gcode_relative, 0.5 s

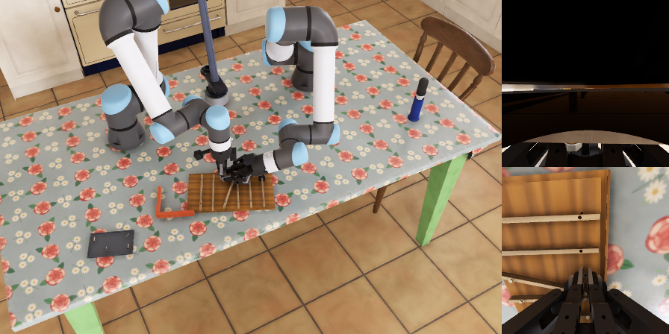R 448 -158 802, 0 1 -100, -91 43 0, 4. L 456 -139 798, -39 -84 -38, 91 -42 0, 30. Camera 1603 -565 2151, -62 28 -73, 42 91 -1

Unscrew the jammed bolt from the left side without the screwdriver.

T1 G91 G1 X0.0 Y0.0 Z0.0 A0.0 B0.0 C0.0 S0.4
T2 G91 G1 X0.0 Y0.0 Z0.0 A0.0 B0.0 C0.0 S19.6
